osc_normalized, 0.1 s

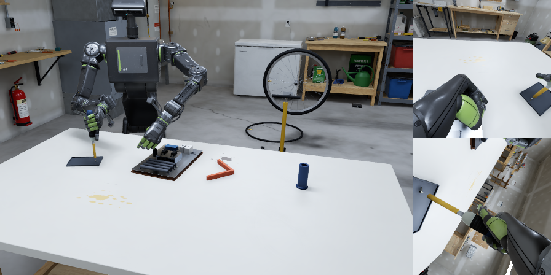R 623 -161 930, 57 -78 -25, 80 60 -5, 0, tips 65 96 78, 21 30 70, 5 29 60, -11 28 55, -27 37 70. L 638 96 857, -17 -62 -77, -98 15 10, 0, tips 21 -44 80, 17 -47 124, 6 -44 74, -10 -40 66, -22 -38 60. Base. Camera 2140 337 1476, -93 3 -36, 4 100 0

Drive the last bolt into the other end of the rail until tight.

[0.011, 0.009, 0.004, 0.000, -0.003, 0.078, 0.99, 0.000, 0.000, 0.000, 0.000, 0.000, 0.000, 0.000, 0.000, 0.000, 0.000, 0.000, 0.000, 0.000, 0.000, 0.000, 0.000, 0.000, 0.000, 0.000, 0.000, 0.000, 1.00, 0.000, 0.000, 0.000, 0.000, 0.000, 0.000, 0.000, 0.000, 0.000, 0.000, 0.000, 0.000, 0.000, 0.000, 0.000, 0.000, 0.000, 0.000]
